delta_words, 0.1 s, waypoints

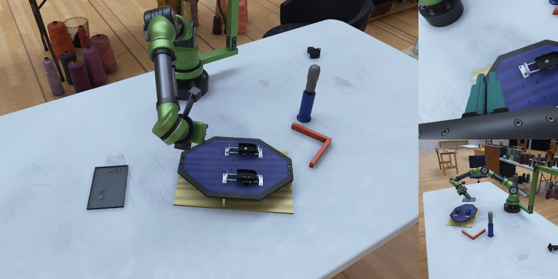R -42 630 704, 20 69 69, 96 0 -27, 6. Camera 768, -1 68 73, 100 1 0

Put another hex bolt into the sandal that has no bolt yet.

R right 7 up 18 tipnear 12 ccw 17 tipleft 1 close 6
